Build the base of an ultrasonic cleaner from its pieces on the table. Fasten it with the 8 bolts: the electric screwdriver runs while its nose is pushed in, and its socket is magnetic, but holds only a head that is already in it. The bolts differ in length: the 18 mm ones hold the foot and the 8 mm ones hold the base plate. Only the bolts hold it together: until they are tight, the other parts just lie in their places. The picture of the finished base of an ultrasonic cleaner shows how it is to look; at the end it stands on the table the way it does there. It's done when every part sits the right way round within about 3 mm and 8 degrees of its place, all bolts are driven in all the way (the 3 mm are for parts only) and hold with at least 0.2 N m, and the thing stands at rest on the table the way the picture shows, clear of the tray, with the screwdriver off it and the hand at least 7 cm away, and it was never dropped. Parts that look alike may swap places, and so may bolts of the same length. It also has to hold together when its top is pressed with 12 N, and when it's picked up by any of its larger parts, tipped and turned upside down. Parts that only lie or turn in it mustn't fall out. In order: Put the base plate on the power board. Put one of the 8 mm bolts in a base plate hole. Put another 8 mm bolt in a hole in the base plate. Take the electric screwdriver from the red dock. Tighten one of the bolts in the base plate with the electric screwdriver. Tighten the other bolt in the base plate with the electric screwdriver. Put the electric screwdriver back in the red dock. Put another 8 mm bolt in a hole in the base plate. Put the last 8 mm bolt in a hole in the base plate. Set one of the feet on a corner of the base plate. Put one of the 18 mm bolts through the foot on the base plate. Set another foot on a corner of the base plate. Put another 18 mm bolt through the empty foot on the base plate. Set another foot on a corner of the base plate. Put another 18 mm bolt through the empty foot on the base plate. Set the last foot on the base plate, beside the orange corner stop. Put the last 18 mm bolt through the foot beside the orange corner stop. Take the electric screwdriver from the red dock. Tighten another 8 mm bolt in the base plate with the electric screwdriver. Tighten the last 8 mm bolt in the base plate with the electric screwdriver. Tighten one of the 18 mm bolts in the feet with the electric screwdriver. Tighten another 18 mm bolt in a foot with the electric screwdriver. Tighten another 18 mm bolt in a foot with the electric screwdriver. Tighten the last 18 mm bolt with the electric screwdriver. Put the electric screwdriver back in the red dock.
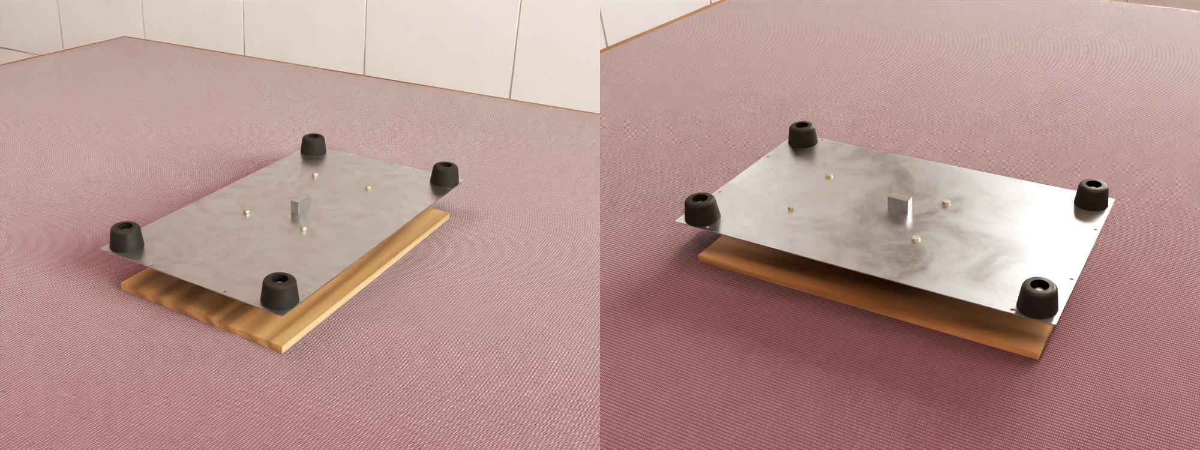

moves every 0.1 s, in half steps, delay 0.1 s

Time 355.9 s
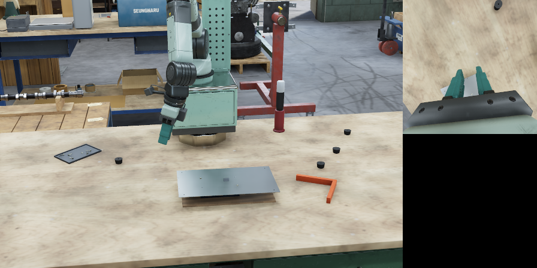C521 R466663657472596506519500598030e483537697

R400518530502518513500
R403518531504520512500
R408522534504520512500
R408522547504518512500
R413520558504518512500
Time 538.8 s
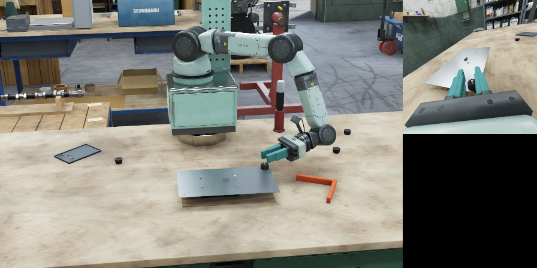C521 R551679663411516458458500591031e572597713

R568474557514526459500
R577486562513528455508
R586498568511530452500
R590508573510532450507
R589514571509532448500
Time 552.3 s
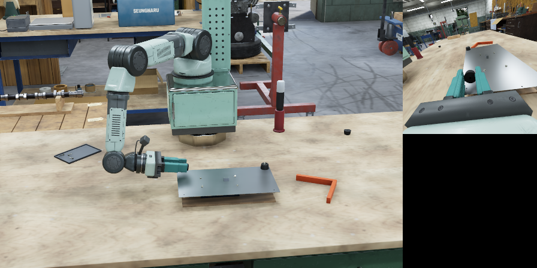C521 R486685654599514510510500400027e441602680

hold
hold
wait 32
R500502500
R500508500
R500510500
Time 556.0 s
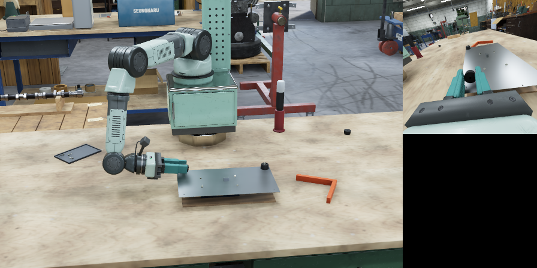C521 R486686654599514510510500401027e441603680

R500510500
R500506500
R500502500500500500515
R500500500500500500511
hold
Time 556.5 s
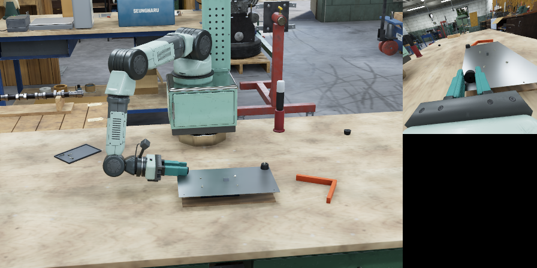C521 R486687654599514510510500401028e441604679

hold
hold
hold
hold
hold
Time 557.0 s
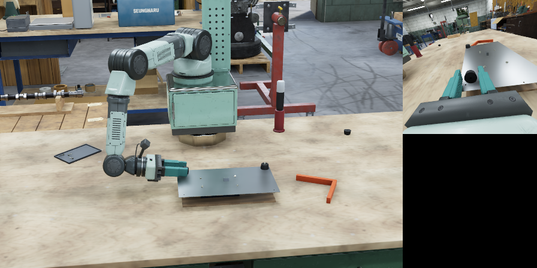C521 R486687654599514510510500401038e441604679

hold
hold
Re492502506
R500500500500500503500
R500500500498500511500
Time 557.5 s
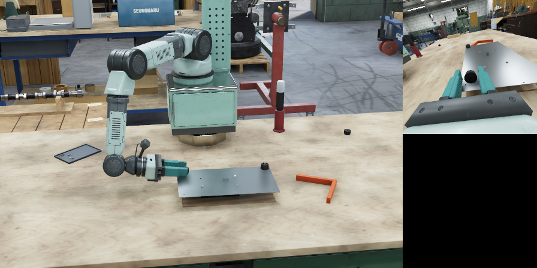C521 R486687654598514510510500400038e440604680

R502500499497500520500
R503498500498500534500
R503498500497500545500
R503496498494502552500
R502496499494502555500
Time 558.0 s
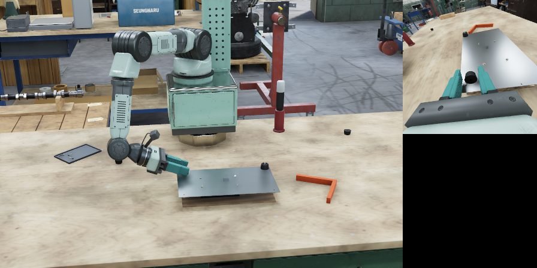C521 R487687654590542509510500400038e445590679

R501496502495500556500
R498498501495500554500
R500498500494500555500
R498500501495500556500
R500502500497500555500
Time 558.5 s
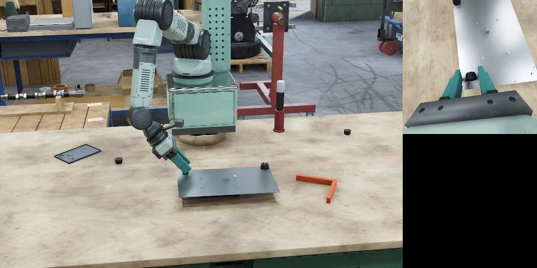C521 R487686654558582505509500400038e464564679

R502506499497500555500
R500508500495500554500
R501508502495498554500
R501508502495498554500
R502508499495500554500
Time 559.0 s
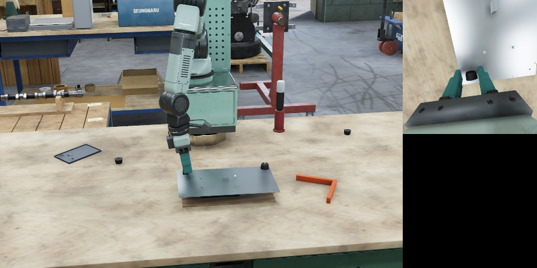C521 R487688655505600501509500400038e501554682

R499506498495500546500
R502506499497500540500
R499506498497500530500
R499502498499500518500
R500502500500500510500
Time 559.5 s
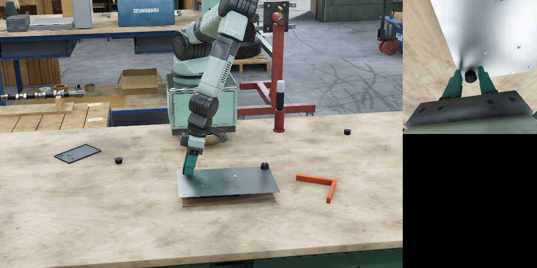C521 R487689654473596498508500400038e532563687

R500502500
hold
hold
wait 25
R500502500500498500500
R500504500
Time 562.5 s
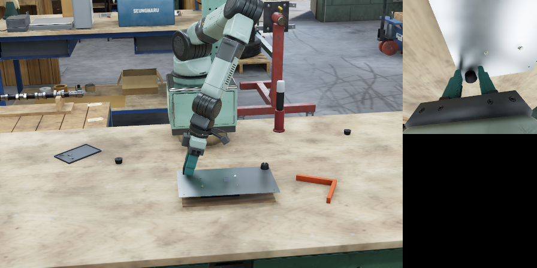C521 R487689654471596498509501400038e534564687

R499504498500498500500
R499502498500498500496
hold
hold
R501500502500500500496
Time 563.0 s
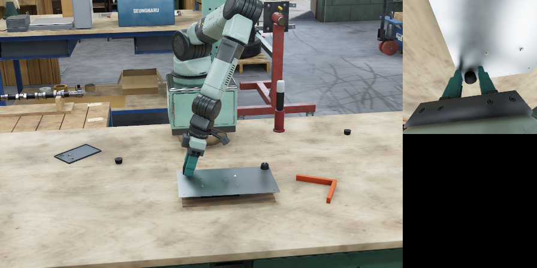C521 R486690654471596498510501401034e533564686

hold
R500500500500500500496
hold
R500500500500500500496
hold
R500500500500500500496
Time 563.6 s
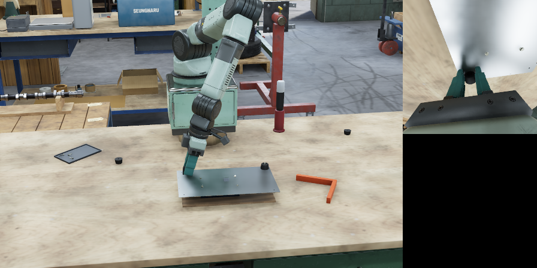C521 R487690654471596498510501401027e533564686

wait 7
R503498500500500493500
R503494500502500483500
R501490502504500469500
R501486502505500456500
R501486502506500448500
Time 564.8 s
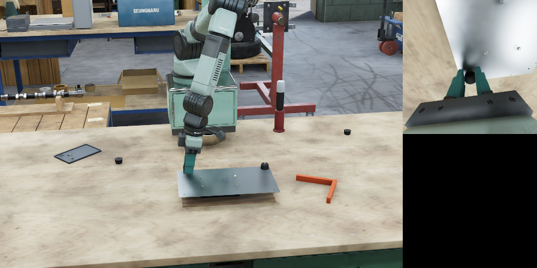C521 R487688654492600500511501401027e512555683

R500488503506500445500
R498492504505500444500
R497492502505500444500
R498492504505500444500
R498494504507500442500
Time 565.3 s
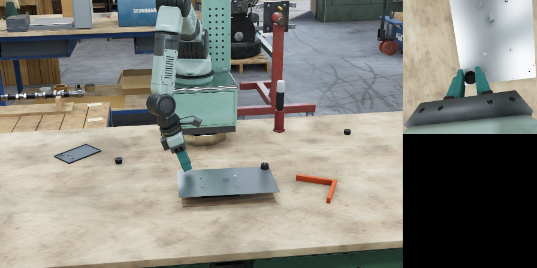C521 R487686655537593504511500401027e480555681

R498494504508500444500
R496494505506502445500
R494496505506502445500
R494500505506500445500
R494504505505500446500
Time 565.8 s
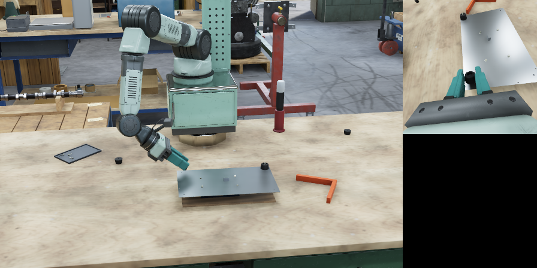C521 R486684656582557509511500401027e450575681

R494506505505500446500
R492508506505500451500
R494506505504500459500
R494506502504500469500
R496504501503500480500
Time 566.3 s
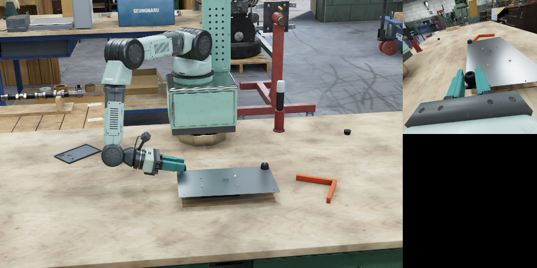C521 R484686657597521510511499401027e438596682

R498502501500502490500
hold
hold
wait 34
R499502498
R499506498503498500500
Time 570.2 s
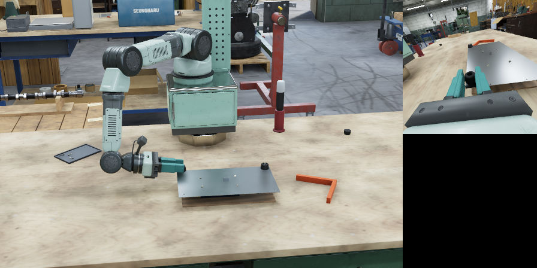C521 R484686657599514510510499400027e436603683

R500508500
R500506500
hold
hold
hold
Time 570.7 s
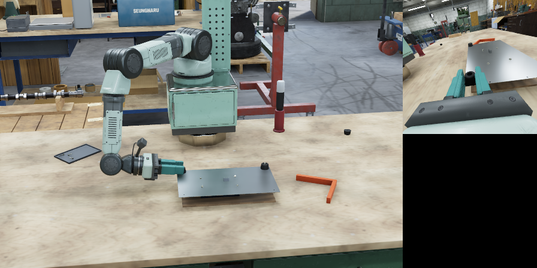C521 R483687657598514511511500401027e437604683

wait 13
R500502500
hold
hold
hold
R500502500
hold
R500502500
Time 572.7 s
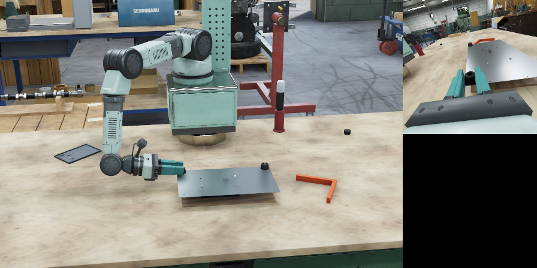C521 R483688657598514511511500401027e437605683

hold
hold
hold
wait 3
Re489502508
hold
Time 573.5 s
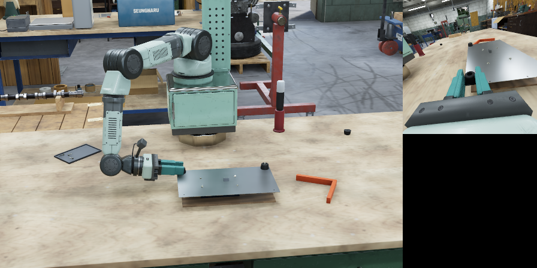C521 R483688657598514511511500401027e436605683

hold
hold
hold
hold
hold
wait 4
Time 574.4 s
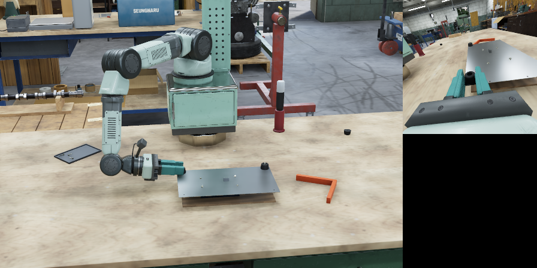C521 R483688657598514511511500401027e435605684

hold
hold
hold
hold
hold
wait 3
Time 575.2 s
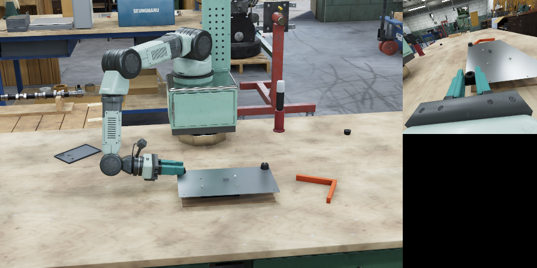C521 R483688657598514511511500401027e435605684

hold
hold
hold
hold
hold
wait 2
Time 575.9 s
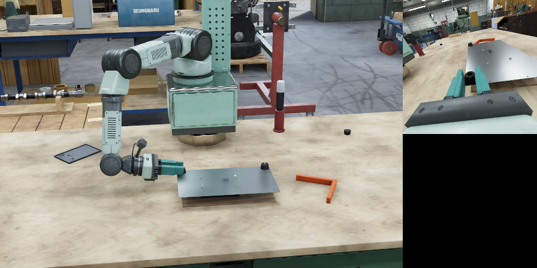C521 R483688657598514511511500401027e435605684

hold
hold
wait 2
R500500500500500500515
hold
hold
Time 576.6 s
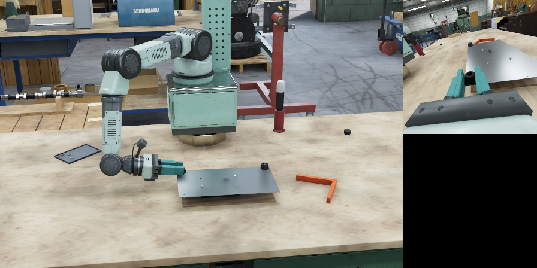C521 R483688657598514511511500401031e435605684

hold
hold
hold
hold
hold
hold
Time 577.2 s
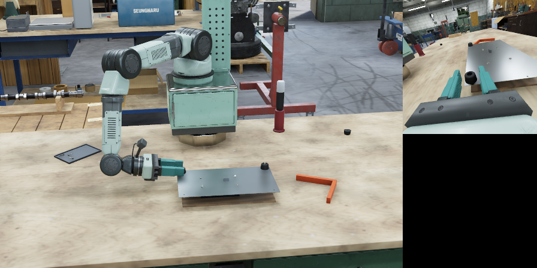C521 R483688657598514511511500401042e435605684

hold
hold
hold
hold
hold
hold
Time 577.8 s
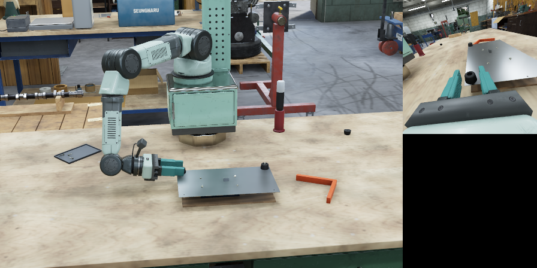C521 R483688657598514511511500401042e435605684

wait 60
R500498500
R500482500
R496462498500500503503
R471452492500506510500
R442452486500512520497
R420460487499516528500
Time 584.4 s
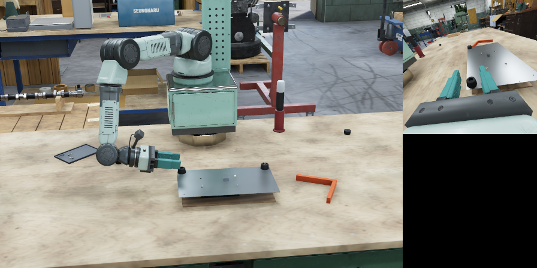C521 R479680656598519507507501400045e435597685

R412472496500518533491
R407480510501520534500
R406484521502520536500
R407488530505520536500
R411492535507520535496
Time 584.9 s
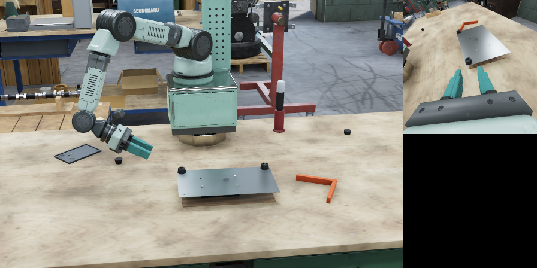C521 R452673659585552490487501401036e432572696

R414494542508520537500
R417498550508518537500
R422500556508518534500
R423500561510518533500
R428504564510516530500
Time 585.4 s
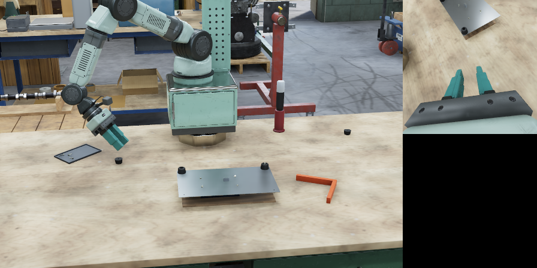C521 R429672673561577481469502405032e433558704

R429508569510516530503
R429514569510516527500
R426518568510516527500
R427524563513516528496
R423526553514516529500
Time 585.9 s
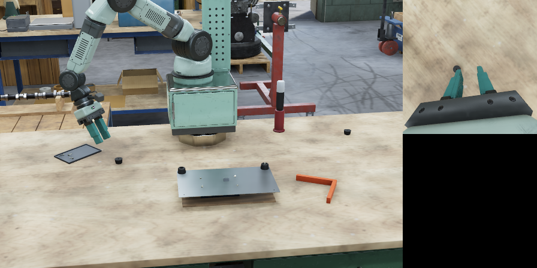C521 R411676690538591482455501411035e433553709

R418530547516516528500
R409534546517518530500
R411538542517518530500
R416544538518516527500
R430548530515514524500
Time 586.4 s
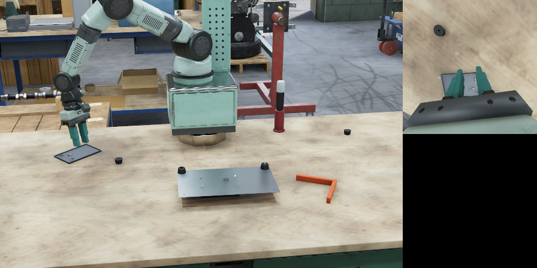C521 R388685703510599493441500419030e430558708

R453544521510510517500
R476536511507504510500
R492530503
R500518500500500500500
hold
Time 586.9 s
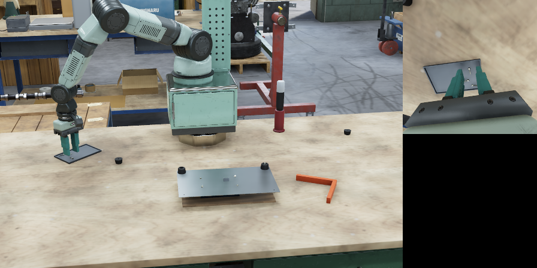C521 R379695708500600500436500423030e426569704

hold
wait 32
R500502500500500500481
R500510500
R501518502500502500500
R501516502
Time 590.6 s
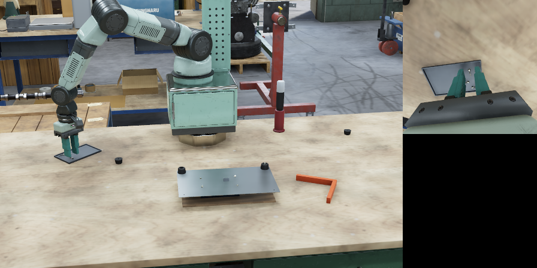C521 R379696708500600500436500423017e425570704

R500510500
hold
hold
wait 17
R500504500
R500508500
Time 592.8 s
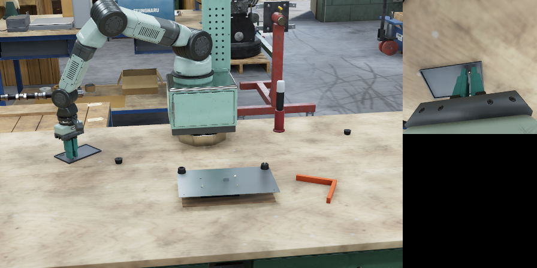C521 R380699708500600500436500424011e424572704

R500510500
R500510500
R500508500
R500504500
hold
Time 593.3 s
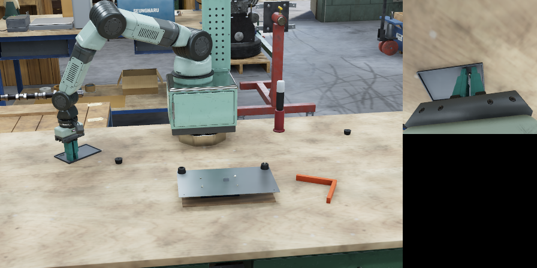C521 R380701708500600500435500424011e424573704

hold
hold
hold
hold
hold
hold
hold
Re494498509
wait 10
R500500500
hold
R500500500500500500497
hold
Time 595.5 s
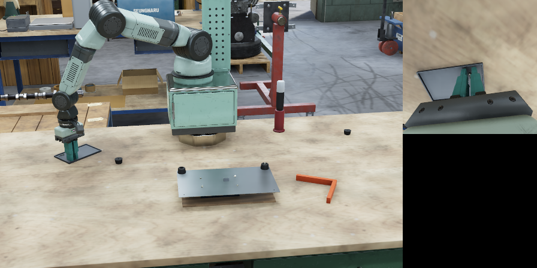C521 R380701708500600500435500424011e423573705

hold
R500500500500500500497
hold
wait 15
R500498500
R500490500
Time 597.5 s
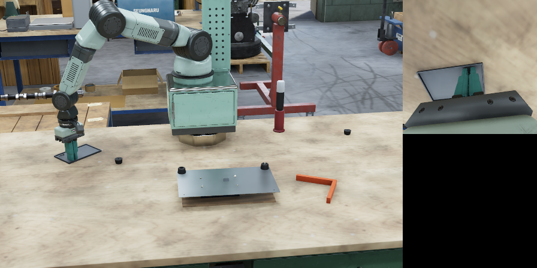C521 R380701708500600500435500424006e423573705

R498482501
R489486508
R482498516
R487510512
R494516505
